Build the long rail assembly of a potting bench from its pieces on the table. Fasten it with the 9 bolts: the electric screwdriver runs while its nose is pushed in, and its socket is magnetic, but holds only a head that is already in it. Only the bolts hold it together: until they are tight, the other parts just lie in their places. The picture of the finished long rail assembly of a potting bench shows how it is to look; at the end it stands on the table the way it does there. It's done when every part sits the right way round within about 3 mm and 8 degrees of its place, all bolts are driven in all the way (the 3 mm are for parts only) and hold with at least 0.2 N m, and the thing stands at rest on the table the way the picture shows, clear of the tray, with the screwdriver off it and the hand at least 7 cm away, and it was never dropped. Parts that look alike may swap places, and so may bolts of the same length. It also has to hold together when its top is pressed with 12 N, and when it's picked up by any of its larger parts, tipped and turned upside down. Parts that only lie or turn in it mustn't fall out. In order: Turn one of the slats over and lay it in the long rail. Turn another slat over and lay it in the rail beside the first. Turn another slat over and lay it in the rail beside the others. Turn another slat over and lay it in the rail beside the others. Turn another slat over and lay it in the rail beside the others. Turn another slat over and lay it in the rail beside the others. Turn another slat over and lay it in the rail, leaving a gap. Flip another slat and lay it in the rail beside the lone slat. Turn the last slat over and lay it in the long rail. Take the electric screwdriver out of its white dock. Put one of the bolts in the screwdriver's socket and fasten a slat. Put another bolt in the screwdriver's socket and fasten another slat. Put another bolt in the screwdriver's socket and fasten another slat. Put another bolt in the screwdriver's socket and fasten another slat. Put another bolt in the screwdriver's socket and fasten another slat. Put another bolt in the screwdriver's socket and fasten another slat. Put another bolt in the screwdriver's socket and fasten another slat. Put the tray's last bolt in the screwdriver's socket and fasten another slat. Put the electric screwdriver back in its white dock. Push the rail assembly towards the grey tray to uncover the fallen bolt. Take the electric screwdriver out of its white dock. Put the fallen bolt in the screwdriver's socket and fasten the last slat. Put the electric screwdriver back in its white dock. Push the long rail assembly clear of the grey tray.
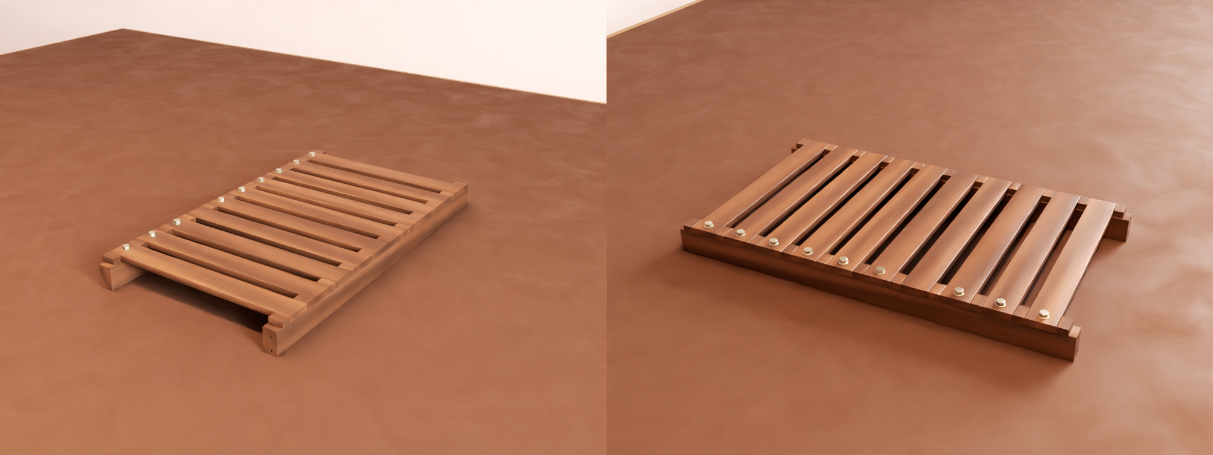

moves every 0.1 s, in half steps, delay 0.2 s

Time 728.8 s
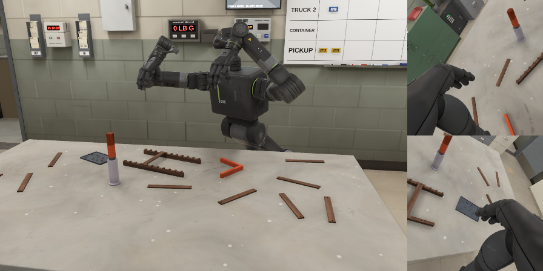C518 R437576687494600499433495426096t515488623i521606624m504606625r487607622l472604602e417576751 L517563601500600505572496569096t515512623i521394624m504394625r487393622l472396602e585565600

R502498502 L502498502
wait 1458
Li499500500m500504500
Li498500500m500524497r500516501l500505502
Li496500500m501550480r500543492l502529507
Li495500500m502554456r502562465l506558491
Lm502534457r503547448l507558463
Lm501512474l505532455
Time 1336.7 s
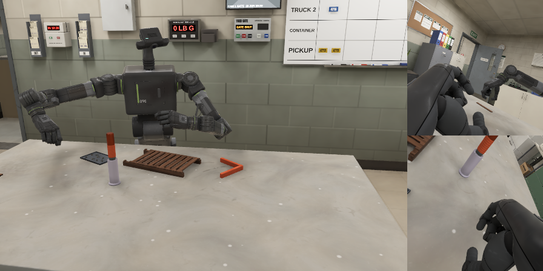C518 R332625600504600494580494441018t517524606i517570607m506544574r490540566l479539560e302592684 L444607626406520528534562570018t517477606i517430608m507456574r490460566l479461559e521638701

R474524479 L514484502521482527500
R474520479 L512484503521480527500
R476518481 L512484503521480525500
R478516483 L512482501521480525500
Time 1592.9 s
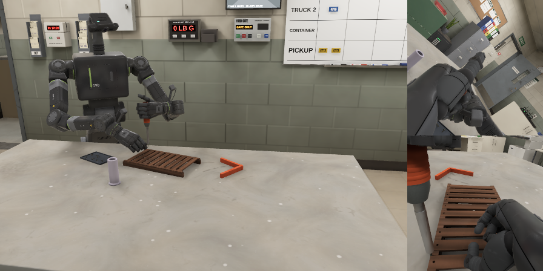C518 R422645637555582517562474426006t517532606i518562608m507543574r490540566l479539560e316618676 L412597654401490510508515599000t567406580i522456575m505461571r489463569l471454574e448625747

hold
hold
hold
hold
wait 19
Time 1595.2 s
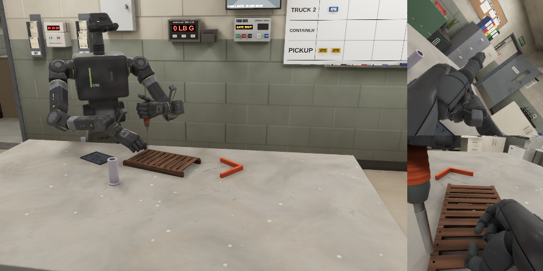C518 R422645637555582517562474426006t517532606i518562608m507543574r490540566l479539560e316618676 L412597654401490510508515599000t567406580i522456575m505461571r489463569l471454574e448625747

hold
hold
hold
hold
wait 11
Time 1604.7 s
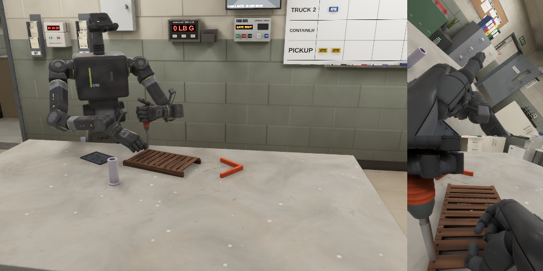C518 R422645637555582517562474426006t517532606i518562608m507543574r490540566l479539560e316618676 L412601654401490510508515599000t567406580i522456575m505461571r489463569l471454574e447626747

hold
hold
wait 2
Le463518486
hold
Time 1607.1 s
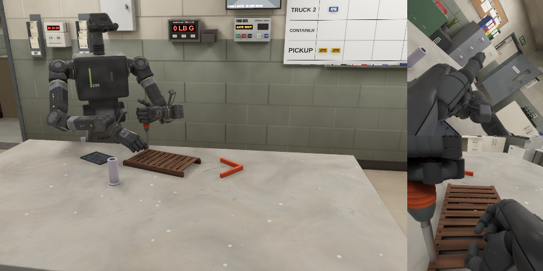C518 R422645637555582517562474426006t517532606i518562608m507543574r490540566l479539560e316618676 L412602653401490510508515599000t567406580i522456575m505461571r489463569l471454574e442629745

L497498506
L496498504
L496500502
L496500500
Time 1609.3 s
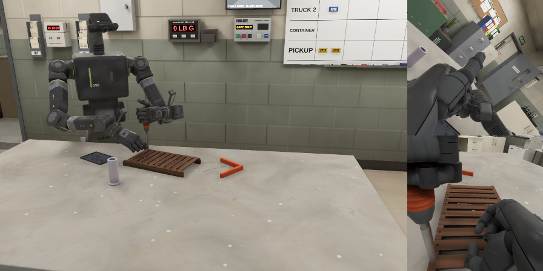C518 R422645637555582517562474426006t517532606i518562608m507543574r490540566l479539560e316618676 L412603654401491510508516598000t567406580i522457575m505462570r489463569l471454574e439630745

Lm500499494
hold
Lr500499496
L498504500
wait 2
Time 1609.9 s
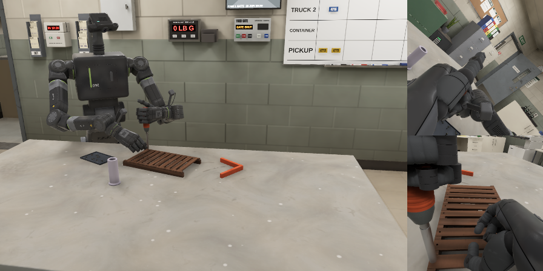C518 R422645637555582517562474426006t517532606i518562608m507543574r490540566l479539560e316618676 L412603654401491510508516598000t568406580i522457574m505462570r489463568l471454574e439630745

L500504502
hold
hold
hold
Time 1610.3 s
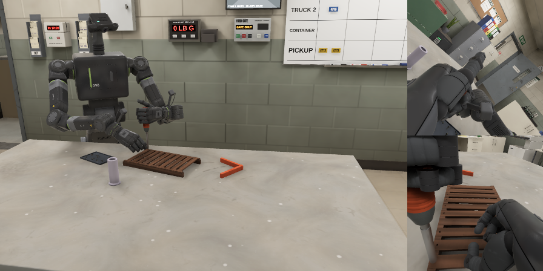C518 R422645637555582517562474426006t517532606i518562608m507543574r490540566l479539560e316618676 L411603654401491510508516598000t568406580i522457574m505462570r489463568l471454574e439630745

L500504500
hold
hold
L500504502
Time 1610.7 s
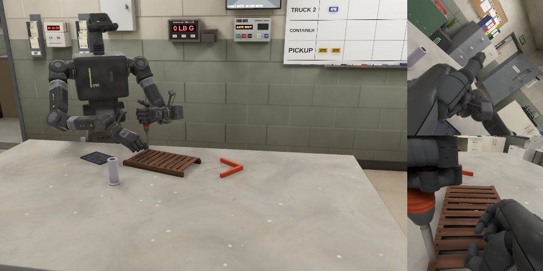C518 R422645637555582517562474426006t517532606i518562608m507543574r490540566l479539560e316618676 L411603654401491510508516598000t568406580i522457574m505462570r489463568l471454574e439630745

hold
hold
L500506500
hold
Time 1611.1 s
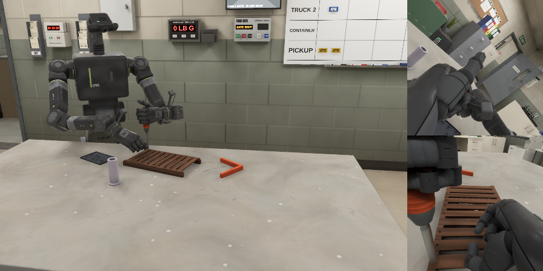C518 R422645637555582517562474426006t517532606i518562608m507543574r490540566l479539560e316618676 L411603654401491510508516598000t568406580i522457574m505462570r489463568l471454574e439630745

hold
L500502502
L500504502
hold
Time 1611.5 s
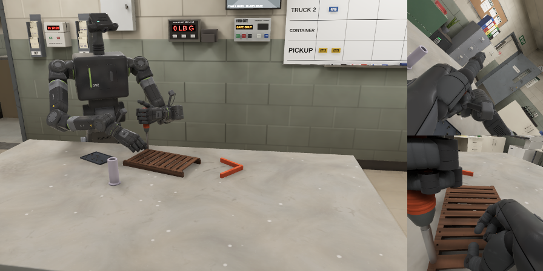C518 R422645637555582517562474426006t517532606i518562608m507543574r490540566l479539560e316618676 L411603654401491510508516598000t568406580i522457574m505462570r489463568l471454574e439630745

hold
hold
hold
L500504500
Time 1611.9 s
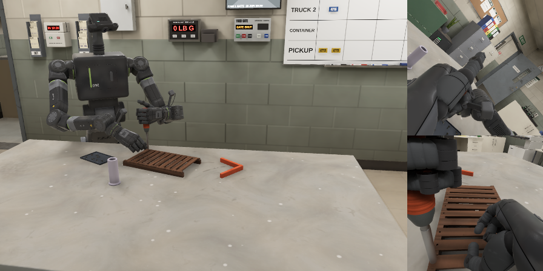C518 R422645637555582517562474426006t517532606i518562608m507543574r490540566l479539560e316618676 L411603654401491510508516598000t568406580i522457574m505462570r489463568l471454574e439630745

hold
hold
hold
L500506502
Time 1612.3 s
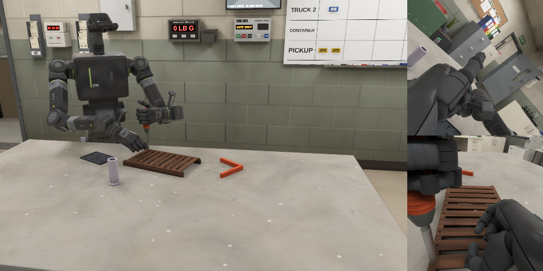C518 R422645637555582517562474426006t517532606i518562608m507543574r490540566l479539560e316618676 L411604654401491510508516598000t568406580i522457574m505462570r489463568l471454574e439630745

hold
L500504500
hold
hold
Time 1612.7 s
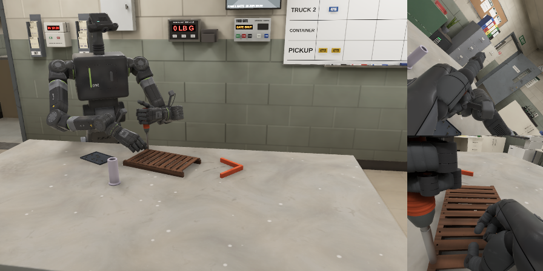C518 R422645637555582517562474426006t517532606i518562608m507543574r490540566l479539560e316618676 L411604654401491510508516598000t568406580i522457574m505462570r489463568l471454574e439630745

Lr500499496
hold
hold
hold
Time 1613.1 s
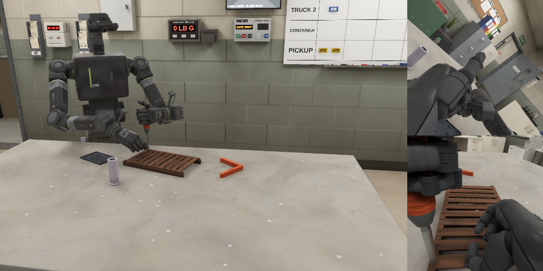C518 R422645637555582517562474426006t517532606i518562608m507543574r490540566l479539560e316618676 L411604654401491510508516598000t568406580i522457574m505462570r489464568l471454574e439630745

Le477508493
hold
L498504502
hold
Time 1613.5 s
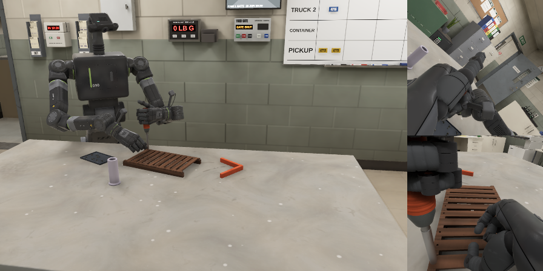C518 R422645637555582517562474426006t517532606i518562608m507543574r490540566l479539560e316618676 L411604654401491510508516598000t568406580i522457574m505462569r489464568l471454574e436631744

L500504502
hold
hold
hold
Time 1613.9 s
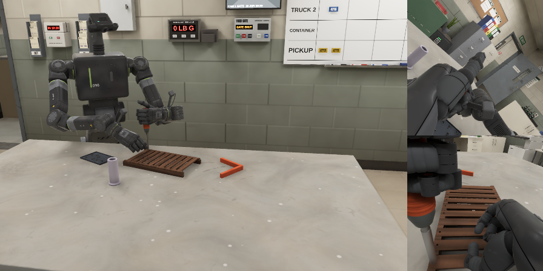C518 R422645637555582517562474426006t517532606i518562608m507543574r490540566l479539560e316618676 L411604654401491510508516598000t568406580i522457574m505462569r489464568l471454574e436631744

hold
L500504500
hold
hold
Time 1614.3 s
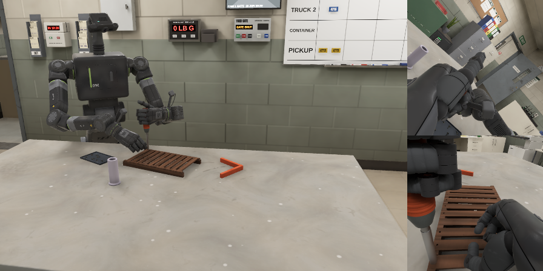C518 R422645637555582517562474426006t517532606i518562608m507543574r490540566l479539560e316618676 L411604654401491510508516598000t568406580i522457574m505462569r489464568l471454574e436631744

L498504502
hold
hold
hold
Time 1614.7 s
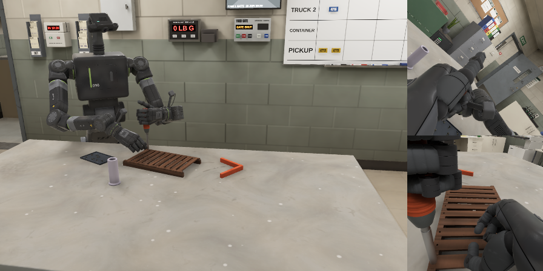C518 R422645637555582517562474426006t517532606i518562608m507543574r490540566l479539560e316618676 L411604654401491509508516598000t568406580i522457574m505462569r489464568l471454574e436631744

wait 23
R498504500
R498514500500502500500 L500502502
R498520500
R498522500 L500500502
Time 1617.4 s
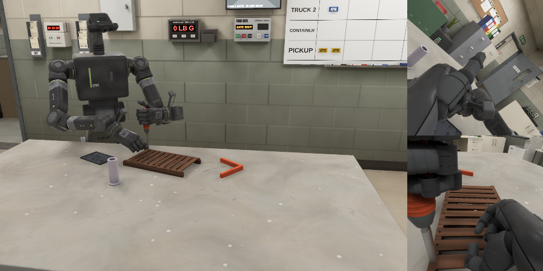C518 R422646637555582517562474426006t517532606i518562608m507543574r490540566l479539560e316618676 L411604654401491510508516598000t568406580i522457574m505462569r489464568l471454574e436631744

R500518500
R500514502
hold
hold
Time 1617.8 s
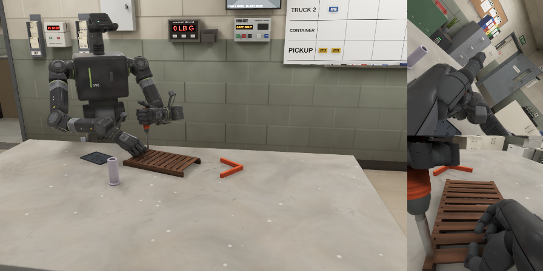C518 R422650637555582517561474425006t517532606i518562608m507543574r490540566l479539560e317619677 L412604654401491510508516598000t568406580i522457574m505462569r489464568l471454574e436631744

hold
Rt500499501
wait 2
R500504502
R500506502498500502500
R500508502t499498501
R500506502
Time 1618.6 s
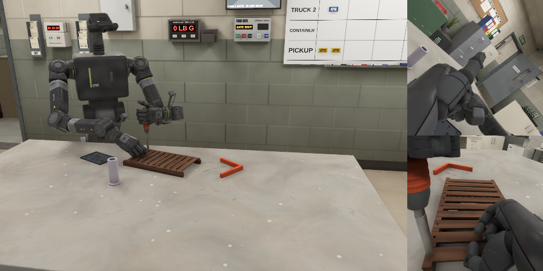C518 R422651637555582516561474425005t518532606i518562608m507543574r490540566l479539560e317619678 L411604654401491510508516598000t568406580i522457574m505462569r489464568l471454574e436631744

hold
Rt498497502
hold
hold
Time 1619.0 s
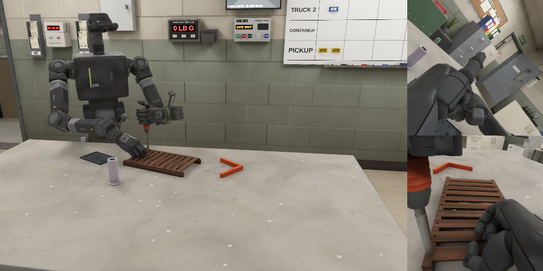C518 R422651636554583516561474425005t519532605i518562608m507543574r490540566l479539560e317619678 L411604654401491510508516598000t568406580i522457574m505462569r489464568l471454574e436631744

R500508502t497497503 L500500500
R500510502500500498500 L498498500502498500500
L498496500
L498494500
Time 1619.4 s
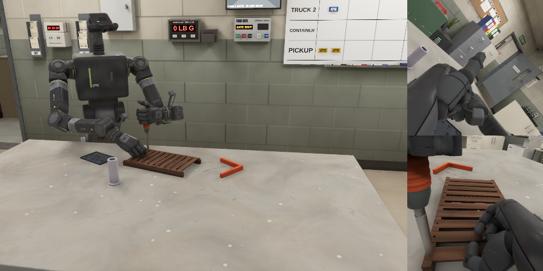C518 R422651636554582516561474425006t518532606i518562608m507543574r490540566l479539560e317619678 L411604654401491510508516598000t568406580i522457574m505462569r489464568l471454574e436631744

R500512502t497497503 L500488500
L500482502r500499496
R498508504t496497503 L500478504
R500502504 L500482502
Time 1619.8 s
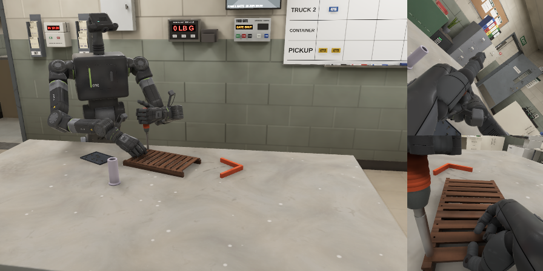C518 R422651636555582516561474425006t518532606i518562608m507543574r490540566l479539560e317619678 L411603654401491509508515599000t568406580i522457574m505462569r489464568l471454574e436631744

R500490504 L500482500
R500474502 L498484500
R498468502t498497501 L498488502
R498476502t502501499
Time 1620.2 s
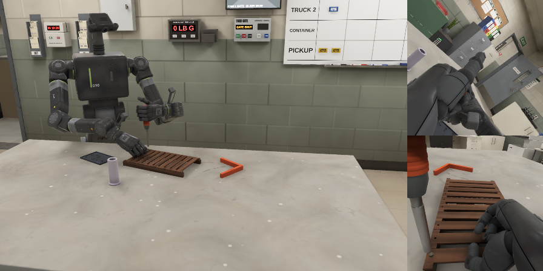C518 R422650637554582516561474425007t515530608i518562608m507543574r490540566l479539560e317619677 L412599654401490509507515599000t568406580i522457574m505462569r489464568l471455574e437630743

Rt503502498
hold
hold
hold
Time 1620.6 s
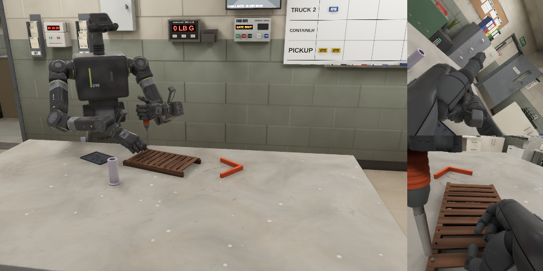C518 R422647637555582516561474425007t517530607i518562608m507543574r490540566l479539560e316619677 L412598654401491509507515599000t568406580i522457574m505462569r489464568l471455574e437630743

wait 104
R500492502 L498484502
R500484502500502500500 L498466504
R484482498500506502500 L500464498502498500500r500499496
R464490494500510504500t500501500 L507476489504496502500
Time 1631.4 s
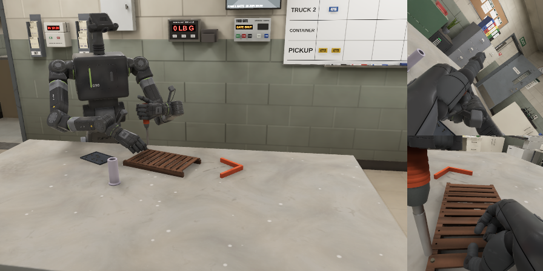C518 R422646637555582516561474425007t517531607i518562608m507543574r490540566l479539560e316618677 L412597654401490509507515599000t568406580i522457574m505462569r489464568l471455574e437630743

R435498486501518510500 L517482476507494505500
R414498482500526514500e441512503 L524482465513490508500
R400498478500532516500 L529478457517486508500
R398500474502534516500i500499500 L531474455519486510500
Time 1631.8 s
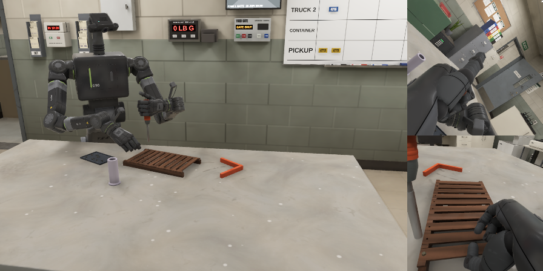C518 R413644635552585511555477419006t517531607i518562608m507543574r490540566l479539560e312620677 L414592650401487505504511599000t568406580i522457574m505462569r489464568l471455574e439628741

R400502476502534518500 L536472454519486510500
R396500478502532518500t500501500 L538474452521484511500
R396500480500532518500 L536474452521484511500
R394500477500534518500e447498504 L536474454519484512500
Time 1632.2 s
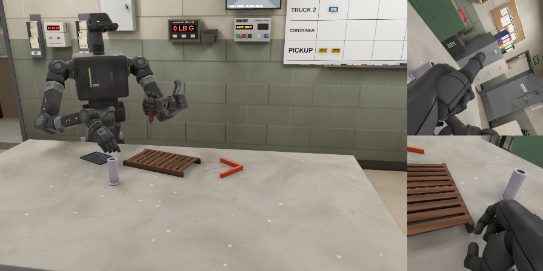C518 R393644630543590500536483408005t517532607i518561608m507543574r490540566l479539560e299623679 L422587640402479493494497600000t568406580i522457574m505462569r489464568l471455574e442623736

R394500479502534518500 L536474454519484510500
R396496478502532518500 L538476454519484510500
R398496478502532518500 L540474452519484510500
R398500478502534518500i500499500 L538474452521484511500
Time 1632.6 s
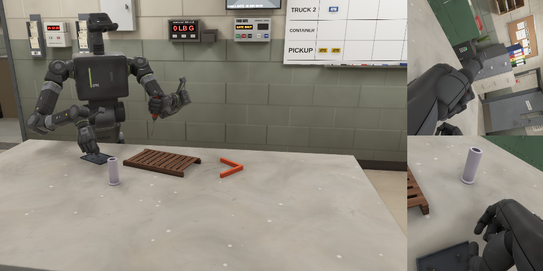C518 R372644626530595492515487402005t517532607i518561608m507543574r490540566l479539560e288623680 L429582629406473479484482597000t568406580i522457574m505463569r489464567l471455574e445617731

R398500476502534518500t500501499i500498499 L538470450521484511500
R400500474500532518500t501504498i501495498m500500498r500500498l500500498e466486496 L538468450521484511500
R399500472500532518500t501507497i501493497m500500497r500500497 L538470452521484511500
R398500474502534518500t500499500i500501500m500500501r500500501l500500501 L536472454521484512500
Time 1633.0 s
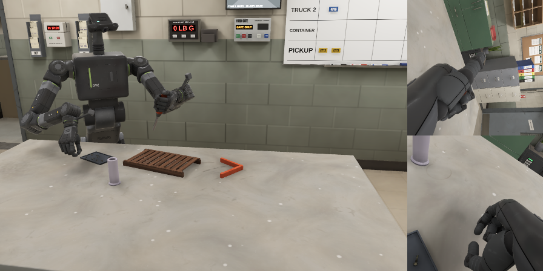C518 R351644621516598487493488401003t517533606i518560608m507543574r490540566l479539560e280622681 L438576618412469465476466591000t568406580i522457574m505463569r489464567l471455574e447609725

R398498476502534518500t499498501r500500502 L535472456519486512500t497498500
R400498476500532518500i499504502 L531472459517486510500
R416498478500526516500e478484495 L524478469515488506500
R437500485501520512500 L517484478511492505500
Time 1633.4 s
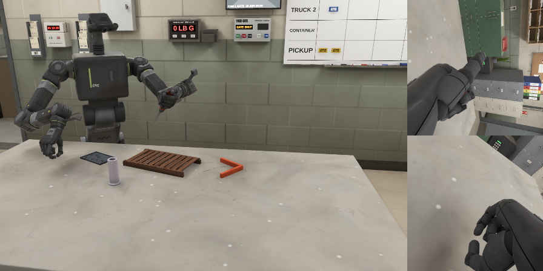C518 R331644616500599486471486405002t518534606i518559607m507543574r490540566l479539560e274619681 L446570607419467452471452583000t568406580i522457574m505463569r489464567l471455574e449598719

R465498492501512506500 L509492489
R486498498 L502496498504498500500
hold
hold
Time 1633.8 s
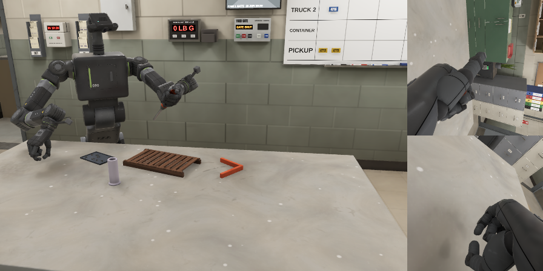C518 R320644613491599487460485410002t517534606i518560608m507543574r490540566l479539560e270617680 L449568602422467446469446578000t568406580i522457574m505463569r489464567l471455574e449590715

hold
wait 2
B501504498
B502510495
B503518490
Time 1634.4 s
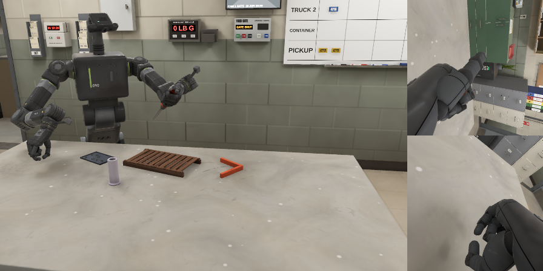C518 R320644613491599487460484410002t517534606i518560608m507543574r490540566l479539560e270616680 L449568602422468446469445578000t568406580i522457574m505463569r489464567l471455574e449590715

B505525486
R505496505 L505496505 B507532483
B508538480
B510544476
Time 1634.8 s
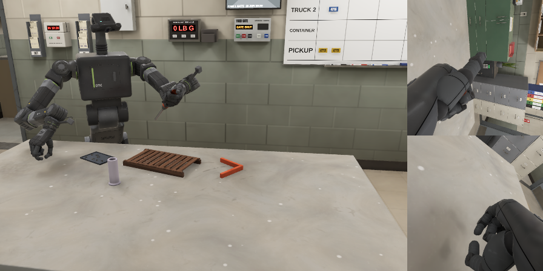C518 R322644615491599487458485411002t517534606i518560608m507543574r490540566l479539560e275616684 L451568601421468448471445578000t568406580i522457574m505463569r489464567l471455574e455590714

B511550473
B512555470
B513559468
B515564465
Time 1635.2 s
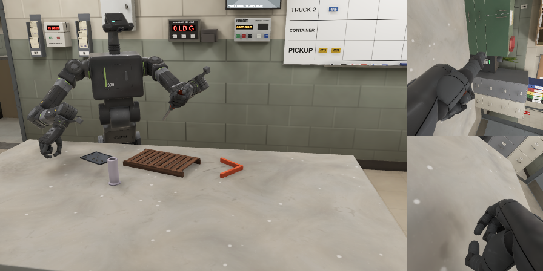C518 R331644620490599488452485414002t517534606i518560608m507543574r490540566l479539560e288617692 L458568597417468454476445580000t568406580i522457574m505463569r489464567l471455574e470590709

B516567464
B516568463
B516569463
B516570462
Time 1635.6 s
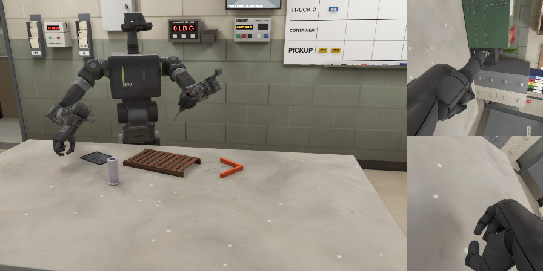C518 R344644626489599489443484419002t517534606i518560608m507543574r490540566l479539560e308617702 L468568590413468462485445582000t568406580i522457574m505463569r489464567l471455574e491590701

B516572461
B516570461
B516568463
B516566464
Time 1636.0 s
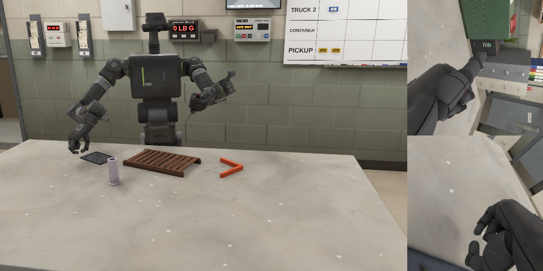C518 R359644632488599490434484426002t517534606i518560608m507543574r490540566l479539560e332617712 L478568582409468472494445584000t568406580i522457574m505463569r489464567l471455574e514590689

B514563466
B513559468
B512555470
B511550473
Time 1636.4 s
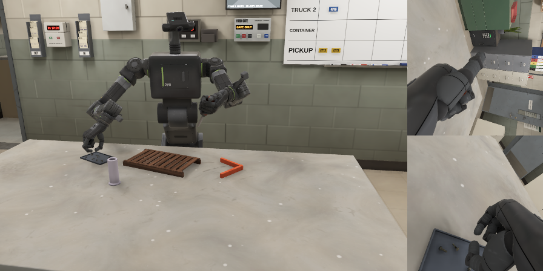C518 R374644635486599492427484434002t517534606i518560608m507543574r490540566l479539560e356617718 L488568573407468482503445584000t568406580i522457574m505463569r489464567l471455574e534590676

B510545476
B509538479
B507532483
B505525487
